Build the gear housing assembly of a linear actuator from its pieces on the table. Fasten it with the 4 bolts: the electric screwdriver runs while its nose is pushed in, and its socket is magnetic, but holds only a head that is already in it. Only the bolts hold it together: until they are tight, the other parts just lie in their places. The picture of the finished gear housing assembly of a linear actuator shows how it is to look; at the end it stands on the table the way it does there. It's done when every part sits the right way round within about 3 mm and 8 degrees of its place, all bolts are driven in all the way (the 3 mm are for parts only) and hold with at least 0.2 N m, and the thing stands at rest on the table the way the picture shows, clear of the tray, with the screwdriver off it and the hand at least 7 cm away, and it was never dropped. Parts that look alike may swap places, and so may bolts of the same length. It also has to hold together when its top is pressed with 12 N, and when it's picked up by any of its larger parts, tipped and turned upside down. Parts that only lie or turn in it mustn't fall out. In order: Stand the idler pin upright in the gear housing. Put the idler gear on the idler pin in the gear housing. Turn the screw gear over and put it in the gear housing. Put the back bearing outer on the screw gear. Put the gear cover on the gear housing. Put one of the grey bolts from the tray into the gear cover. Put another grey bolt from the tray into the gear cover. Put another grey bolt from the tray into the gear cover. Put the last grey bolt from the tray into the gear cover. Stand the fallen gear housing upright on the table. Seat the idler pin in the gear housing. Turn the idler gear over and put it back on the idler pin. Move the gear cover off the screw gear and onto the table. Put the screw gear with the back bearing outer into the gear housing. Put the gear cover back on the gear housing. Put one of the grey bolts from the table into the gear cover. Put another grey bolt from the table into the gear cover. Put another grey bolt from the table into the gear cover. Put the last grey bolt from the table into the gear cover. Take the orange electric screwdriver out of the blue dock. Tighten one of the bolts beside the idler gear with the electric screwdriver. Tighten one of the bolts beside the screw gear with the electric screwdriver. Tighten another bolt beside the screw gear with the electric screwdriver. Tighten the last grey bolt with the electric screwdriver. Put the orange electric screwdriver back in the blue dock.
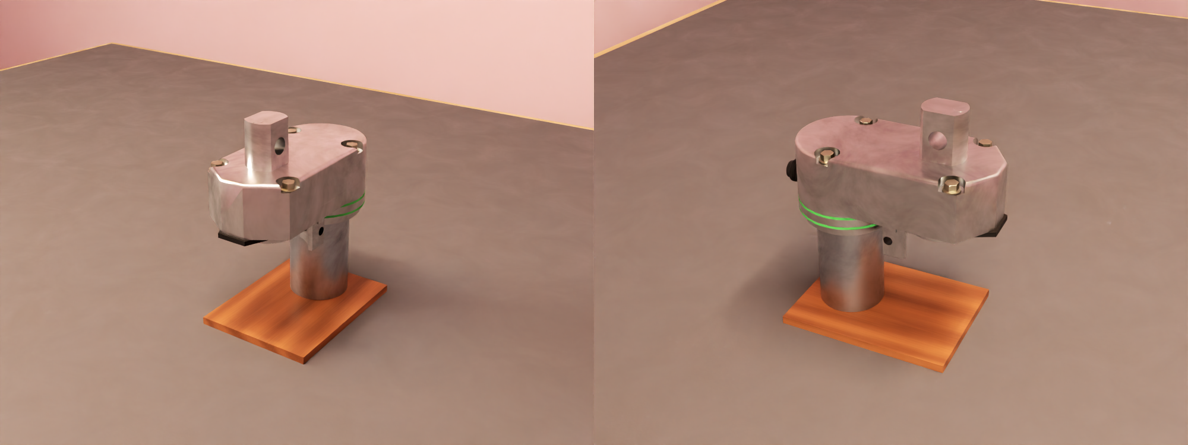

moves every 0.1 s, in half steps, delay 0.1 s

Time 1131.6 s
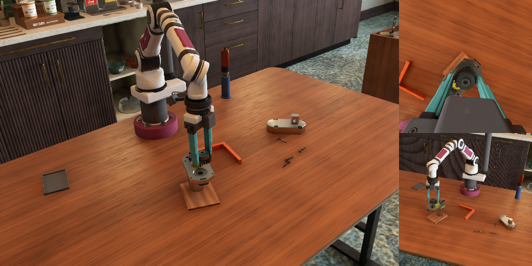C529 R495646474500600500439500421049

R497522499
R500514500
R500506500
hold
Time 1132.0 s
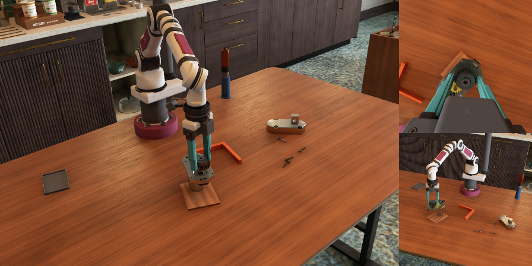C529 R494650473500600500438500422049

hold
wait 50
R499500498
R499502494
R497504492
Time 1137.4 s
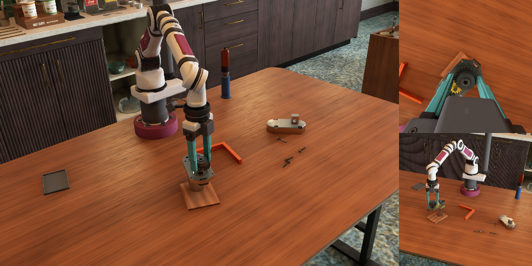C529 R494651473500600500438500422049

R497506495
R499508498
R500510500
R500510500
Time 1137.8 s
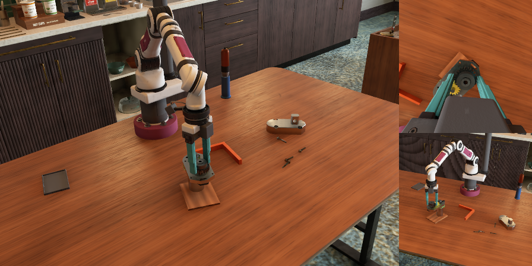C529 R494652472500600500438500422049

R500508500
R498506501
R499506503
R500504504
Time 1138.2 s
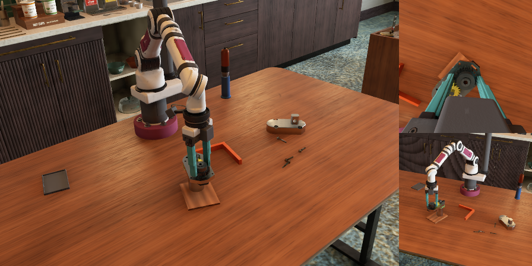C529 R494654472500600500438500422049

R500502504
R499502503
R498502504
hold
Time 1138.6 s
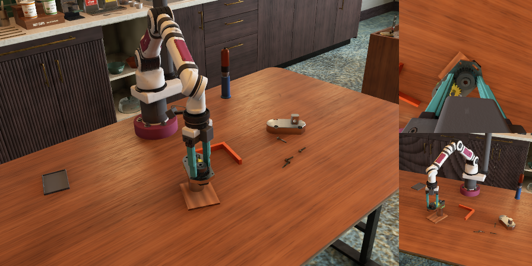C529 R494655473500600500438500422049

hold
R500502500
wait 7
R500502500500500500514
R500504500500500500510
hold
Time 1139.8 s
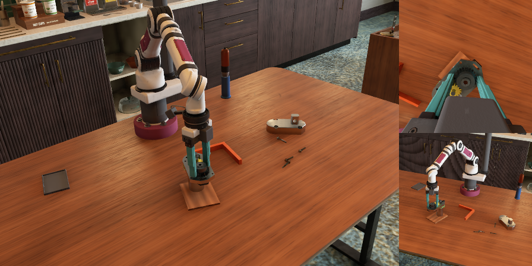C529 R494655474500600500438500422049

hold
hold
R500494500
R500486500
R500478500
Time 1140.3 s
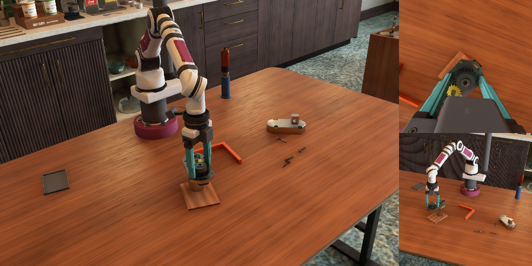C529 R494655474500600500438500422059

R500470500
R500472500
R500478500
R500488500
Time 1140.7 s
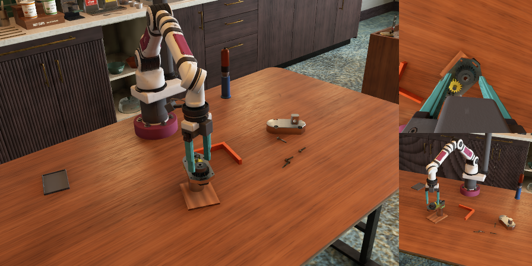C529 R494651474501600500438500422059

hold
hold
hold
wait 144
R501496502
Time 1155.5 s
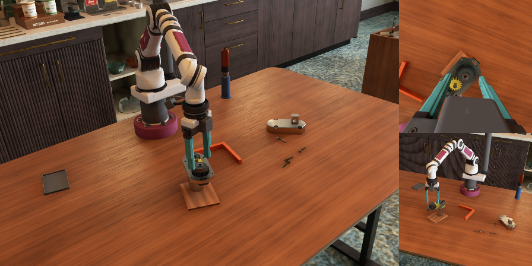C529 R494648474500600500438500422059

R501486502
R507482507500496500491
R516484518502488499500
R531490535502478496500
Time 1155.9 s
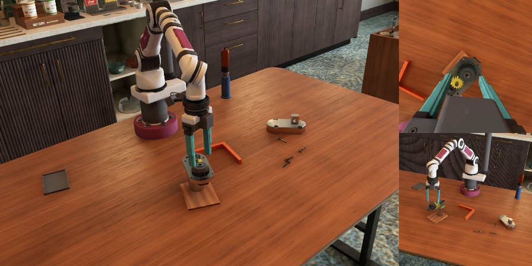C529 R495646475501600500439500420059

R547492548502468496500
R557492561502462496500
R561494568503456493500
R565498573505454492500
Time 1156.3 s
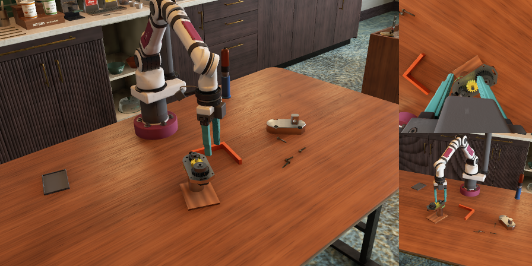C529 R505644485503600501460502408050

R567500573505454492500
R567502576505454492500
R567504576505454492500
R567506576505452492500
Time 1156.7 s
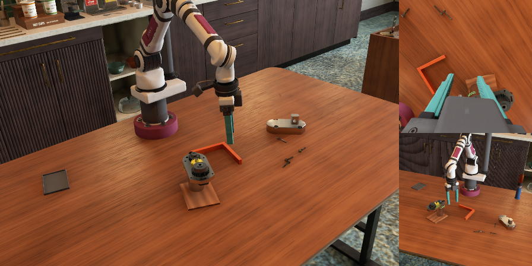C529 R517644499507600505488505401050

R568504575505452492500
R568506575505454492500
R568506575505454492500
R567510573505454492500
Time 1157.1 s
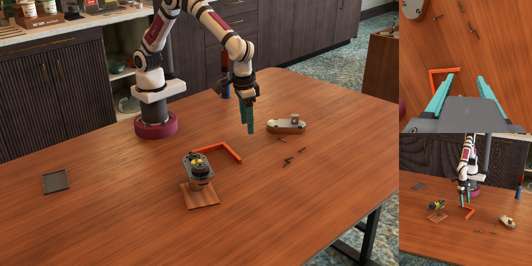C529 R532645517509599510526507404050

R569510572506454491500
R567512573506454491500
R567514573506454491500
R566514575504454491500
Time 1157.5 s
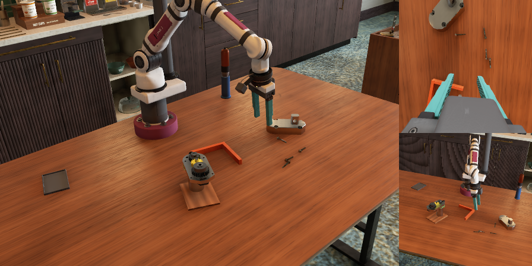C529 R545647530509598516553508416050

R565512577505454490500
R565512577506454491500
R566514575506454491500
R567518573505454490500
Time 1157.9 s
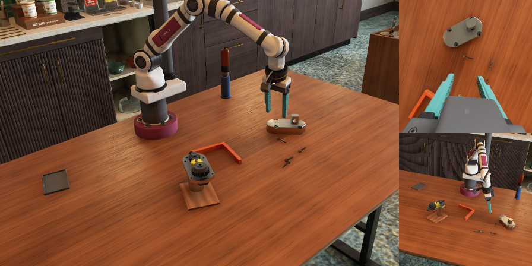C529 R560650548508597522581507442050

R567518573505454490500
R563516571506458491500
R556516564506462491500
R547518553505470492500
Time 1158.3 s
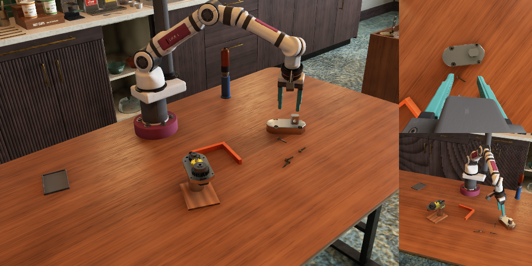C529 R573654563505596528595504470050

R537518540505476492500
R527520528504484495500
R518528522502490496500
R510530515
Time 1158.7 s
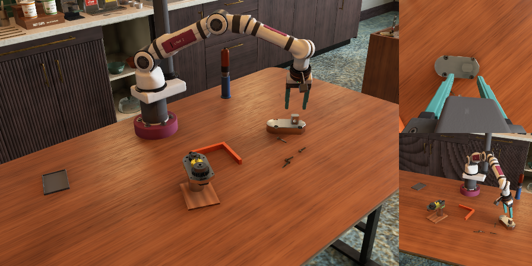C529 R579658570503595531599501486050

R505526511
R501516506
R499508503
hold
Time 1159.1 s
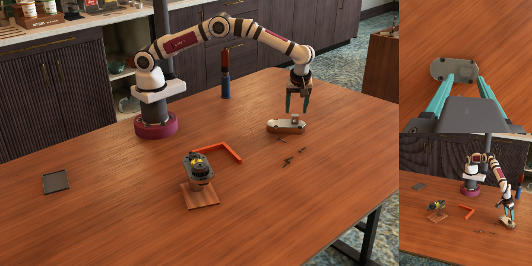C529 R580662573504595531599500487050

hold
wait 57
R501506502
R502518503
R501530506
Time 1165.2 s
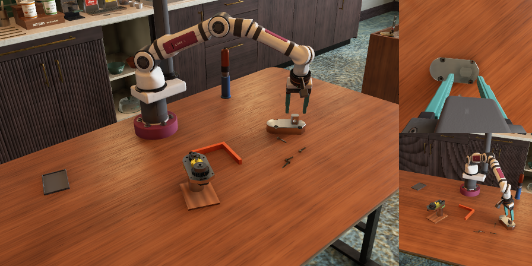C529 R580663573504595531599500487050

R499540510
R500538512
R501530509
R501522506
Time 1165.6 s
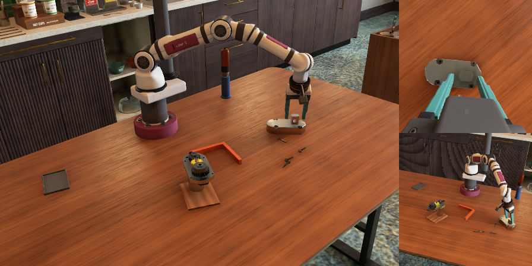C529 R580670574504595531599500487050

R502516503
R501510502
R501506502
hold
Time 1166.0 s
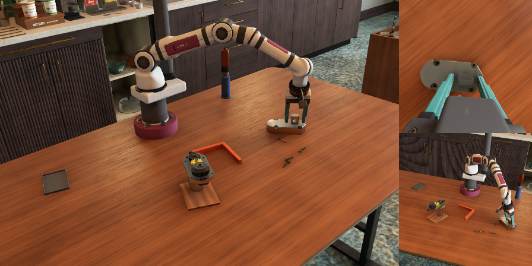C529 R580674575504595531599500487050

hold
R500500500500500500460
R500500500500500500460
R500500500500500500460
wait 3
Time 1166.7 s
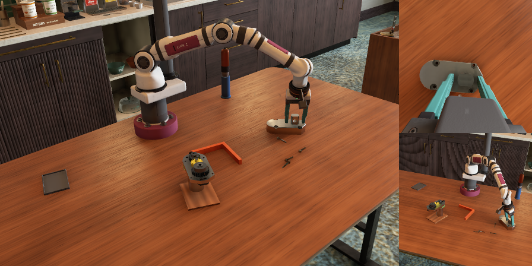C529 R581674576504595531599500486046

R500500500500500500461
hold
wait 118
R500496500
R499486498
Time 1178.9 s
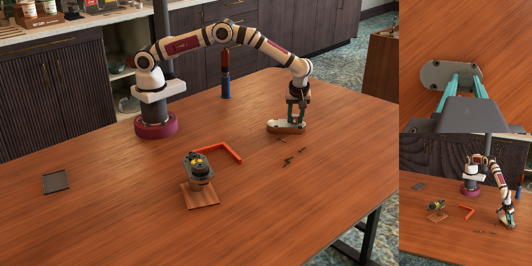C529 R581674576504595531599500487030

R499472498
R499460498
R496458498500502500500
R492462491500504500500
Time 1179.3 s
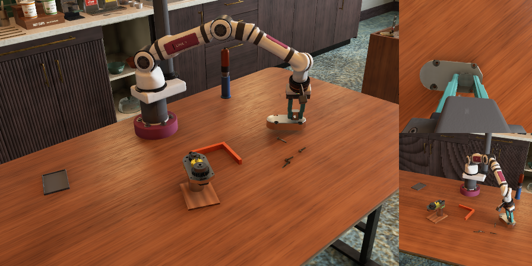C529 R580668575504595531599500486030

R485468483500506500500
R474474469501510502500
R460480454501516502500
R446480437501522502500
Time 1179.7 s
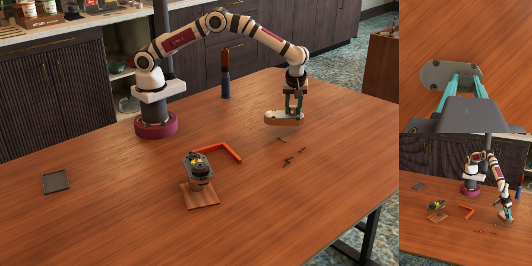C529 R577663572506595531598499482030

R435478423501524502500
R426476416499526503500
R425476417499528503500
R425474417499528503500
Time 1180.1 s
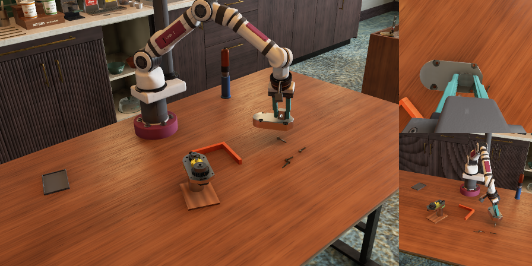C529 R563658555513595529593499462030

R426474416499528503500
R428474415499528503500
R431474416499528503500
R431474416501528502500
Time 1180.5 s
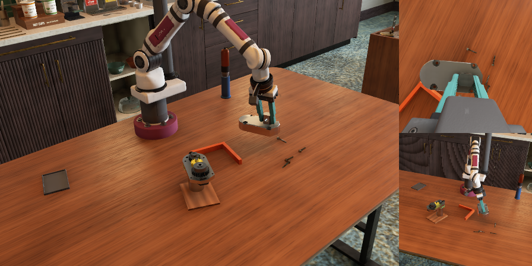C529 R550653540518595527584499446030

R431474416501528502500
R428474415499528503500
R428474415499528503500
R429476413501528502500
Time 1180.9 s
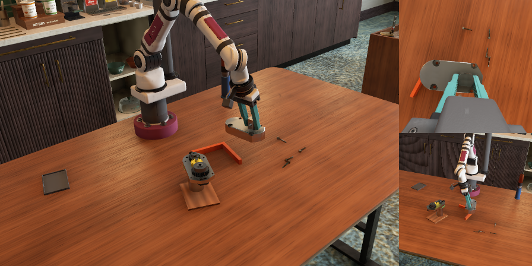C529 R535648522523595523572500430030

R429476413501528502500
R427476414499528503500
R427474414498528501500
R427474414498528501500
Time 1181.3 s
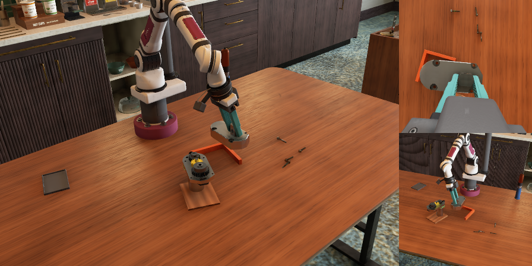C529 R518642502527595518554501416030

R428476415498528501500
R431476416501526502500
R436476420501526502500
R443480432498522501500
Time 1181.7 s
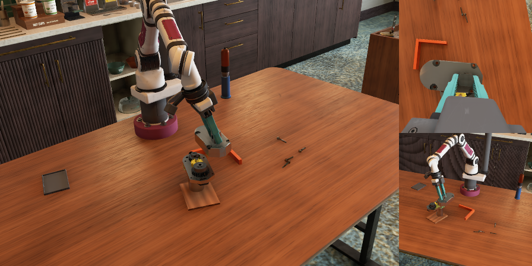C529 R504637485530595513537501407030

R454484446498518501500
R469490463500512500500
R480496475500508500500
R485508483500506500500
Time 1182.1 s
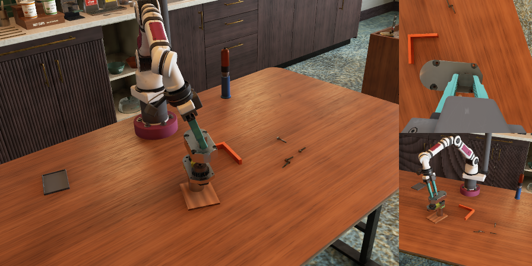C529 R495635475531595509527501404030

R489518490
R495522496
R497518499
hold
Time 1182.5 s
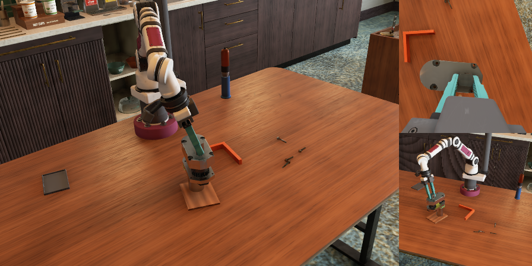C529 R494638473531595509525501403030

hold
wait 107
R500500500
R498502501
R498504501
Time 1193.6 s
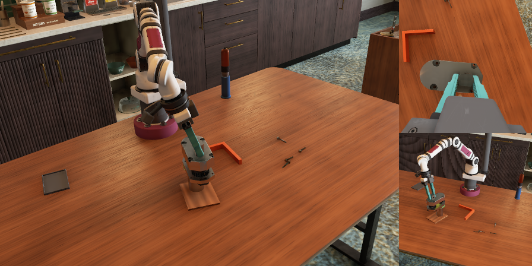C529 R493639473531595509525501403030

R500506500
R500508500
R500508500
R500508500
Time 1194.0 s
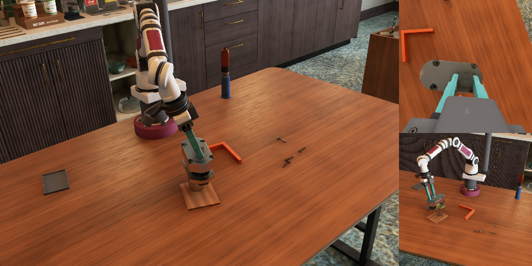C529 R493640473531595509525501403030

R500508500
R498508501
R497508499
R499510498
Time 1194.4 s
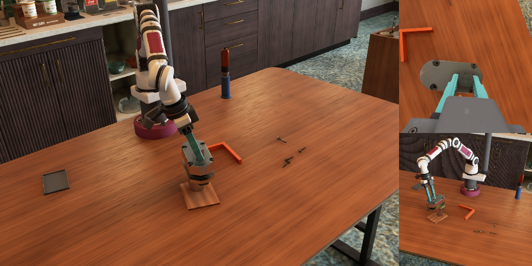C529 R493643474531595509525501403030

R500510500
R501510502
R499508503
R498508501
